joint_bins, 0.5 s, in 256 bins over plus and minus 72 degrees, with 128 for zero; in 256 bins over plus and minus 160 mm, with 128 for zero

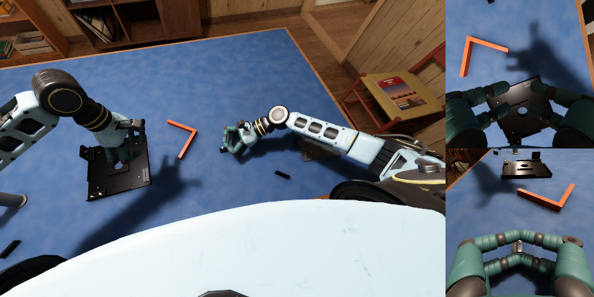R joints 23 51 -54 98 111 -49 7, 396 -82 787, -1 85 -53, 100 1 0, 0, tips 19 -6 109, 19 6 109, -19 4 107, -19 -4 107. L joints 53 58 -58 122 84 -92 39, 383 175 910, -7 -20 -98, -94 33 0, 26, tips 19 21 109, 19 -21 109, -19 -21 109, -19 21 109. Torso joints 680. Base. Camera 114 -14 1359, 43 -10 -90, -22 -97 0

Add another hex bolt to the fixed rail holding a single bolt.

128 127 128 127 128 128 128 1 128 128 128 128 128 128 128 128 128 128 128 128 128 128 128 128 128 128 128 58 128 128 128 128 128 128 128 128 128 128 128 128 128 128 128 128
